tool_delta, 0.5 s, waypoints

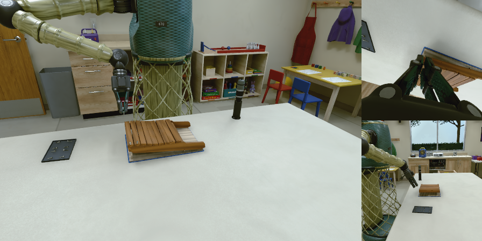R -253 400 907, 11 88 -47, 94 6 33, 6. Base. Camera 517, 1 45 89, 100 -2 0

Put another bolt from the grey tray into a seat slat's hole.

R513510518497498503494 B500500500
